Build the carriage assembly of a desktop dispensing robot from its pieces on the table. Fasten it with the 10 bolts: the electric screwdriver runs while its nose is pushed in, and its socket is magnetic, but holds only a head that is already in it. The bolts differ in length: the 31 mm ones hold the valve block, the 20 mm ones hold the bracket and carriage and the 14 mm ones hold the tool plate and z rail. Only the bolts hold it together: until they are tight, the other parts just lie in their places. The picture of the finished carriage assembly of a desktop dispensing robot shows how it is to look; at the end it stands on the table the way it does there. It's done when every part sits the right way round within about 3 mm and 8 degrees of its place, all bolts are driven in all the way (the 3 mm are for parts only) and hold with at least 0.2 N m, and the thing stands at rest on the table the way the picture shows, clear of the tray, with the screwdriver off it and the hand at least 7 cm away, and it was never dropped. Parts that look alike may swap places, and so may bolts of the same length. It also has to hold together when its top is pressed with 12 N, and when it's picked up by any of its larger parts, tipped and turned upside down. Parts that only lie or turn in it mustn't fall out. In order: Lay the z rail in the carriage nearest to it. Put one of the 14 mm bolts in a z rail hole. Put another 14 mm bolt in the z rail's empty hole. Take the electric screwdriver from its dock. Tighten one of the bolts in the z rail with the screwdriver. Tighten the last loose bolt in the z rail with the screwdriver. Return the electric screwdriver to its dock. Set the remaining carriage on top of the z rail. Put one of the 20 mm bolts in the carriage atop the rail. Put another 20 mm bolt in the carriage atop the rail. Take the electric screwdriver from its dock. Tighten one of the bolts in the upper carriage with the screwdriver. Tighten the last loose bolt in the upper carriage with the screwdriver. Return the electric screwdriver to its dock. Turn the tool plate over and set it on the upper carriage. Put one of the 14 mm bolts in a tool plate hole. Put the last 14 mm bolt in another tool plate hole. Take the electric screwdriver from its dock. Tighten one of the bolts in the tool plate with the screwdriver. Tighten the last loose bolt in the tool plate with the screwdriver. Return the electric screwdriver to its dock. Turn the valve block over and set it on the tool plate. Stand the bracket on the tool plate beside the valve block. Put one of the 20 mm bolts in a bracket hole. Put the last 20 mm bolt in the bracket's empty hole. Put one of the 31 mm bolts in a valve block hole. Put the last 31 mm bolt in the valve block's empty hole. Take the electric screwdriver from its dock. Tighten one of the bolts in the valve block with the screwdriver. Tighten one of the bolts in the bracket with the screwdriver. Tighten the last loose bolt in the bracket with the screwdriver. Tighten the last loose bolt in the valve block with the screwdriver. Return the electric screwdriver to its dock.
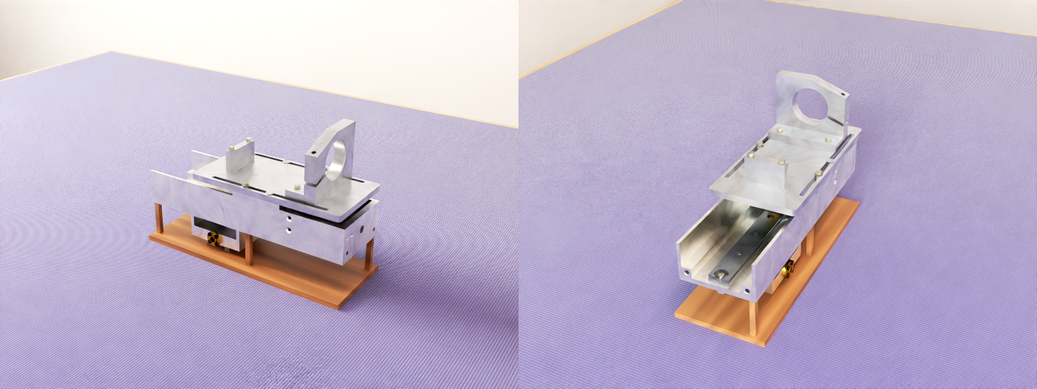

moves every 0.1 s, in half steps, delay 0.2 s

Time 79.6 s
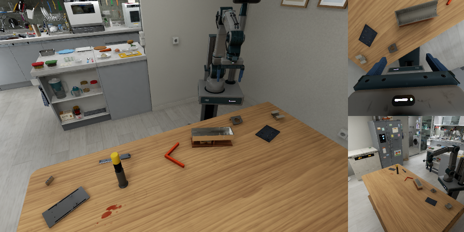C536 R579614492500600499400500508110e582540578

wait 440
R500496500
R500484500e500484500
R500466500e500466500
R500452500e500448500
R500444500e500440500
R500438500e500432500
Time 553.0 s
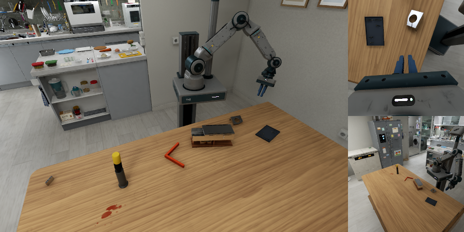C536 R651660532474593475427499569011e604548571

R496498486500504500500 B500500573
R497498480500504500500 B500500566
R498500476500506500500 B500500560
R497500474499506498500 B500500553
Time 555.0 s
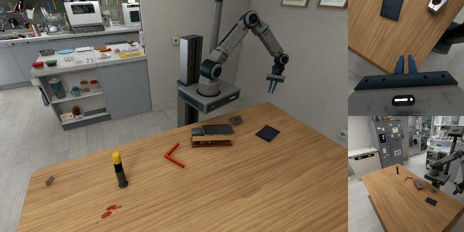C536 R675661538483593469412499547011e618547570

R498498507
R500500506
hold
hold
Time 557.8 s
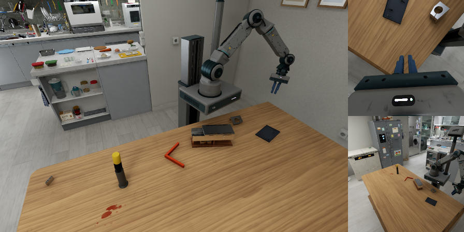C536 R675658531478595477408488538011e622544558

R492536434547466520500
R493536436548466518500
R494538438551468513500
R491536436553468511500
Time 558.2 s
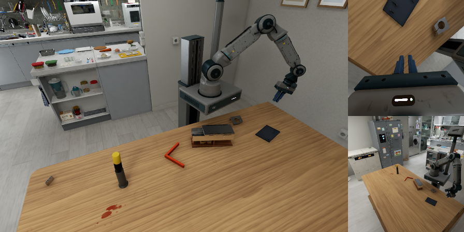C536 R674665518468595496406469515011e633549537

R491536436554470508500
R492540438555470506500
R492544438554472502500
R492546438556474499500
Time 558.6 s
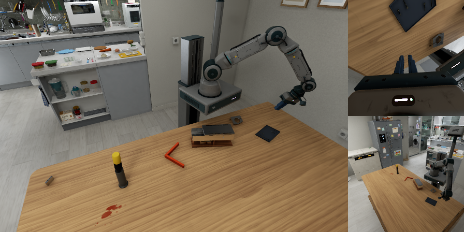C536 R672673504456587524411462476011e640560514

R494548439555478498500
R494550439553480496500
R496550445548482493500
R496550454540486493500
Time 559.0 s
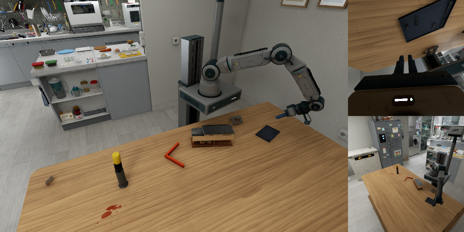C536 R670682491449573546418477447011e643579492

R497546468528492495500
R500538484516496498500
R501524496
R500510500502500499500
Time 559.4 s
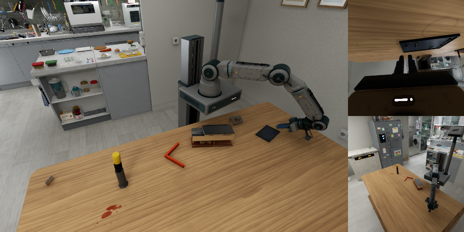C536 R669692481447559560424497435011e642601479

hold
hold
hold
hold
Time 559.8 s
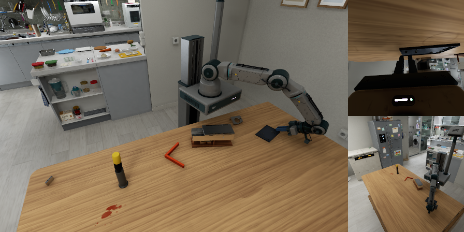C536 R669695481447558562424500435011e642606478

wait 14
R495506503500504500500
R491512505500508500500
R491512505500508500500
R494508502
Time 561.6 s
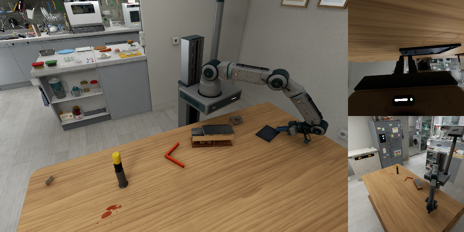C536 R669695481447558562424500435011e642605478

R494504502500508500500
R496500499500516500500
R498500499500522500500
R498502499500524500500
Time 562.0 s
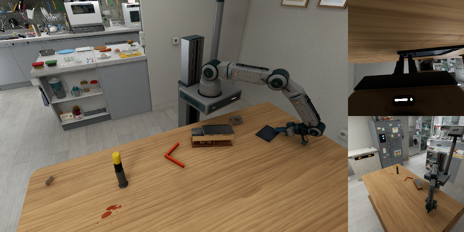C536 R668697482451558566420500441011e641605477

R498502499500524500500
R498498499500522500500
R500500500
R501502502500498500500
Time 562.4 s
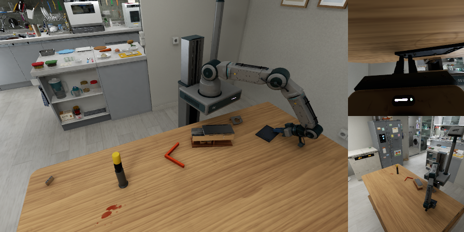C536 R667697481463558573411500455011e638602473

R502506501
R500508500500496500500
hold
hold
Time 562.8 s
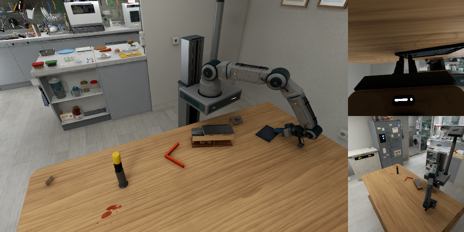C536 R667698481464558573410499456011e637601472

hold
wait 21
R500504500500500500489
hold
hold
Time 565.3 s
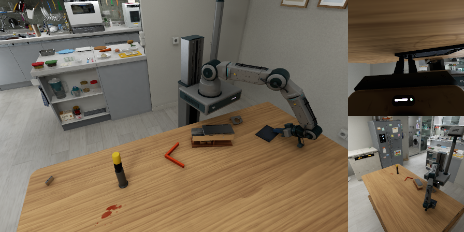C536 R667698481463558573411500455011e637602472

hold
R500500500
R500494500
R500482500
R500464500
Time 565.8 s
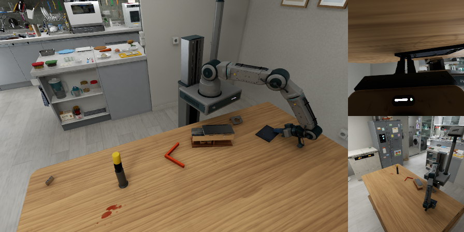C536 R667698481463557573411500455006e637602472

R500452500
R502448499
R502452499
R502462499
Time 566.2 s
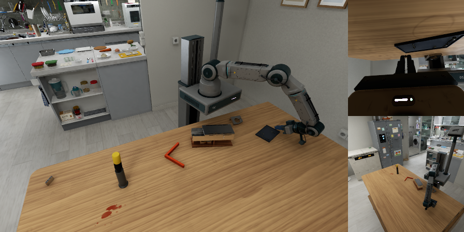C536 R667691481463558573411500455006e637597472

R500476500
R500488500
R500496500
hold
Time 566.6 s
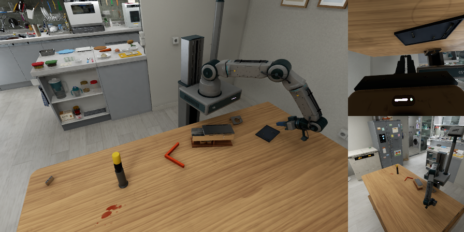C536 R668684481463558573411500455006e636590473

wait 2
B500500501
R501500504500498500500 B500500505
R505500511500496500500 B500500514
R513500524500494500500 B500500526
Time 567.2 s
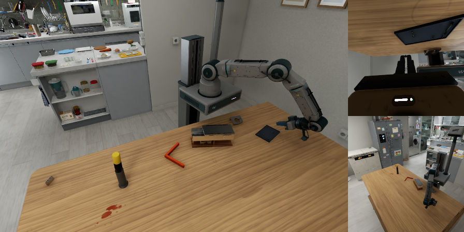C536 R668684481463558573411500455006e636590473

R518500535500492500500 B500500537
R517500541500490500500 B500500546
R513500540500490500500 B500500553
R510500537499492498500 B500500561
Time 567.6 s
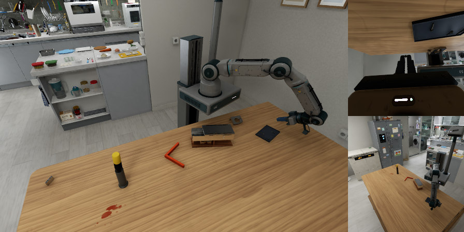C536 R674684496454557568417500445006e642590481

R509500535499492498500 B500500567
R507498533500492500500 B500500574
R504500530500494500500 B500500579
R501500527500496500500 B500500583
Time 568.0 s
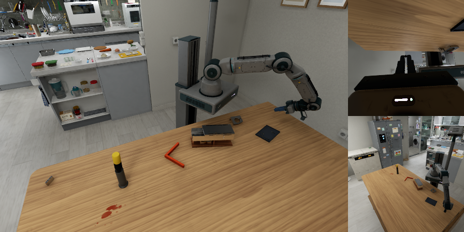C536 R681684525440558555432500427006e652590501

R499500521500496500500 B500500586
R498498515500496500500 B500500587
R497500511 B500500588
B500500587
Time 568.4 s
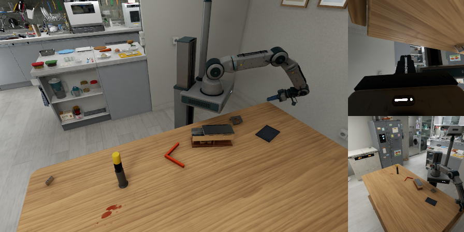C536 R681684561427558537454500411006e659591529

R500500500 B500500585
R503500495 B500500581
R503500489500502500500 B500500576
R506500484500504500500 B500500571
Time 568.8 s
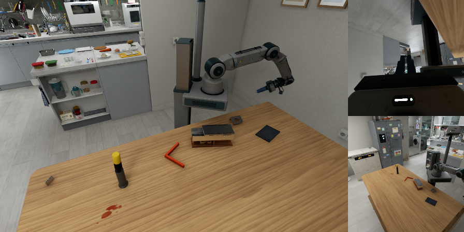C536 R672684592420558518478500403006e658591556

R509498481500504500500 B500500564
R513498478500506500500 B500500556
R517500473500508500500 B500500547
R520500468500508500500e506498484 B500500538
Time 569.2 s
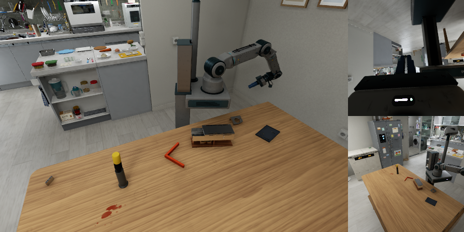C536 R661684611418558504495500400006e654591576

R520500468500508500500 B500500529
R521500470500508500500 B500500520
R524500467500508500500
R526500464500510500500 B497500502
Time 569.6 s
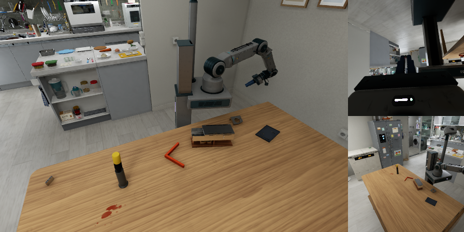C536 R658684616418558500499500400006e651590584

R520500468500508500500 B490500499
R513498478500506500500 B482500499
R505498488 B473500500
B466500500
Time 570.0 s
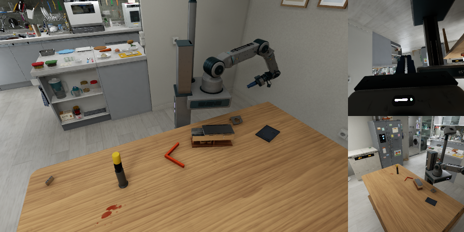C536 R659684611418558504494500400006e651590580

B458500500
B452500500
B445500500
R498498501 B439500500
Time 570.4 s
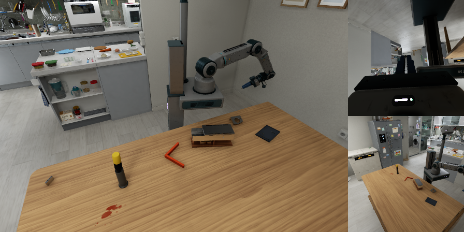C536 R646684608418558505493500400006e638590578

B434500500
B431500500
B428500500
B426500500
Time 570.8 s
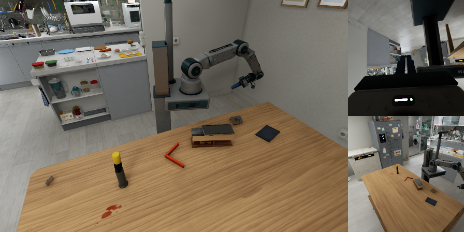C536 R624684606419558505493500400006e614590575

B424500500
B424500500
B424500500
B426500500
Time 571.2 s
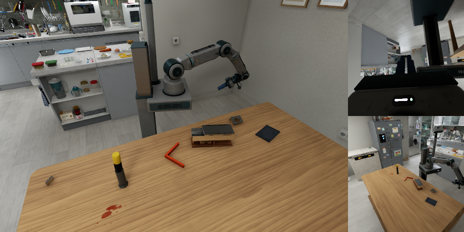C536 R590684603419558505493500400006e584590573

B429500500
B433500500
B437500500
B442500500
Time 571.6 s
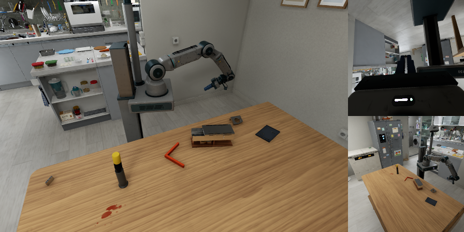C536 R560684601419558505493500400006e554590570

B448500500
B454500500
B462500500
B469500500
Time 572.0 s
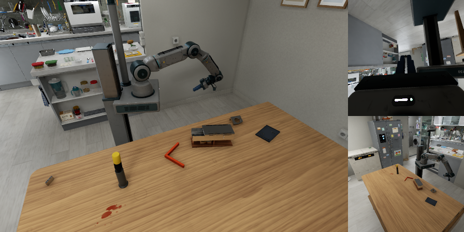C536 R537684599419558505493500400006e530590568

B478500500
B486500500
B494500500
hold
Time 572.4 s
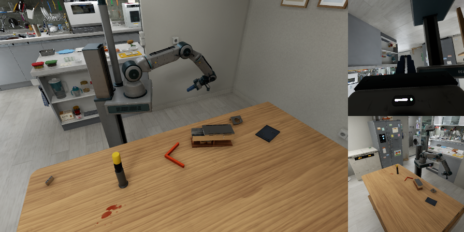C536 R525684597419558505493500400006e517590567

hold
hold
hold
hold
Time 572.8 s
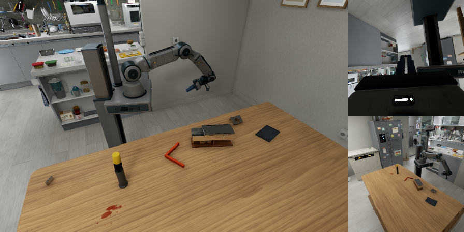C536 R525684597419558505493500400006e515590567

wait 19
R500498500
R499490498
R502478493498500499500
R508468477493502496500
R515464457485506492500
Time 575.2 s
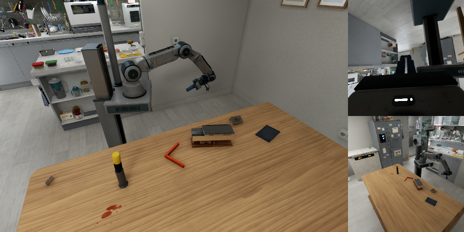C536 R525682597419558505493500400006e515589566

R522466430476508488500
R528470412471510485500
R531480400468512482500
R535488397466514480500
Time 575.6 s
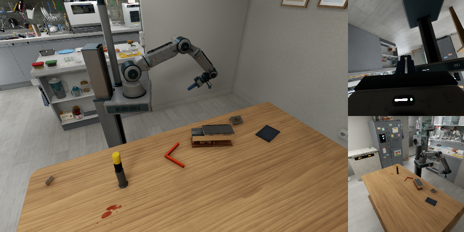C536 R528676587423563501489488401006e513581564

R533490394465516476500
R533488394464518474500
R532486396464520473500
R533488398463520471500
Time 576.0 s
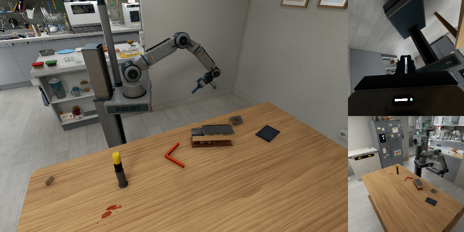C536 R535673566433574493475468409006e511572560

R536490403465522470500
R537490405466524468500
R536490401468526467500
R533488398470526465500
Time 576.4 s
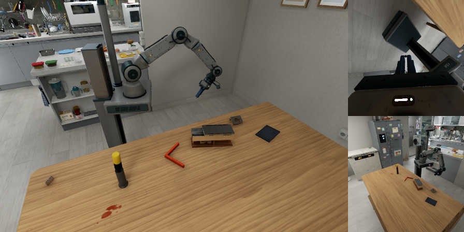C536 R542671545446583483453454425006e508565559

R530488397472526464500
R529490399472526464500
R529492401476528463500
R531492399477528463500e495492497
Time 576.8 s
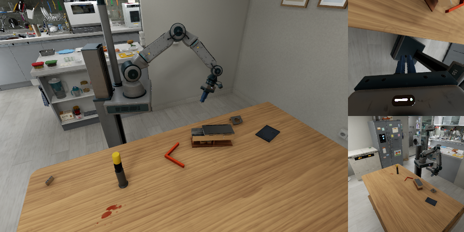C536 R548669524463589473429454446006e506560557

R532490396479526462500
R532492396482526463500
R533490398486524462500
R533490398488524464500
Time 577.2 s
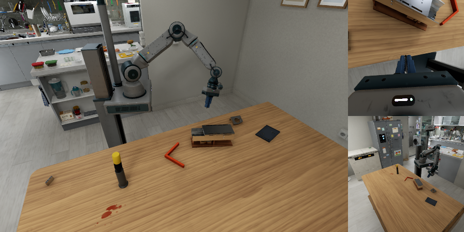C536 R555668503481591464411469468006e505558556

R533492398489522466500
R533500398489522468500
R529512409493518473500
R525524425496514478500
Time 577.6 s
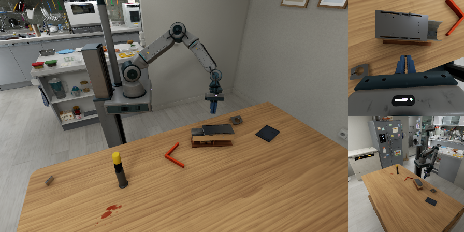C536 R561666485495591459402487484006e507559550

R517530454498506486500
R507530481498502494500
R502518499
hold
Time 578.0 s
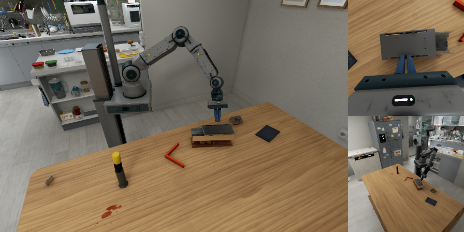C536 R566670469504590456400502494006e511563542

hold
R498500501
hold
hold
hold
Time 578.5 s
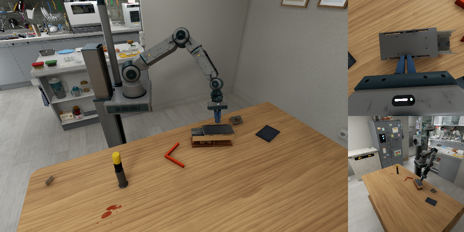C536 R566672469505589456400503494006e512565542

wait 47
R500502500
R501504502
R501506504
hold
R501502502
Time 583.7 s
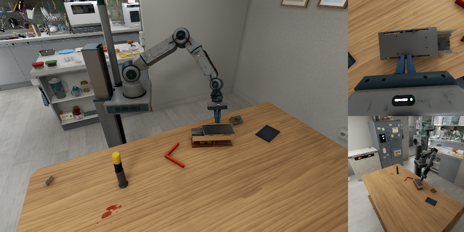C536 R566673469505589456400503494006e512565542

hold
R502502501
hold
hold
R498500501
